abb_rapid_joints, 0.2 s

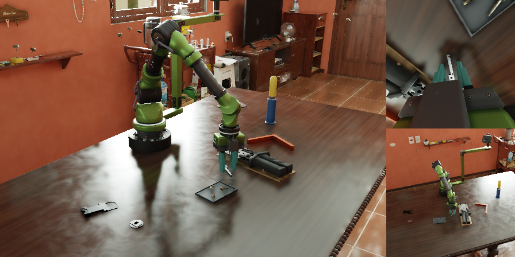R joints 35 35 37 115 -44 47 49, 378 -30 20, 0 0 -100, -62 -78 0, 30. Camera 1021 -1156 658, -54 76 -36, 82 58 1
MoveAbsJ [35.2,34.6,37.1,115.3,-44.4,46.8,48.6], vmax, fine, tool0;
g_MoveTo 30.3;

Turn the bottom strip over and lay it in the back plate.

MoveAbsJ [34.4,34.9,36.5,116.4,-44.6,45.4,50.3], vmax, fine, tool0;
